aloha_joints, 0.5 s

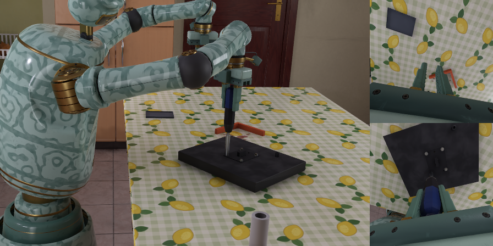R joints 123 22 -89 83 -119 122 -15, 576 -97 198, 0 0 -100, 57 -82 0, 31. L joints 139 55 -107 83 151 -125 -17, 569 380 232, 0 0 -100, 100 4 0, 20. Torso joints 164. Base. Camera 211 -1537 617, 15 94 -31, 99 -14 4
[2.425, 0.956, -1.876, 1.442, 2.629, -2.190, -0.300, 0.18, 2.139, 0.392, -1.552, 1.450, -2.074, 2.127, -0.259, 0.29, 0.164, 0.000, 0.000, 0.000]

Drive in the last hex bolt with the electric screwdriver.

[2.424, 0.955, -1.876, 1.439, 2.629, -2.190, -0.301, 0.18, 2.131, 0.394, -1.551, 1.454, -2.077, 2.120, -0.252, 0.19, 0.164, 0.000, 0.000, 0.000]
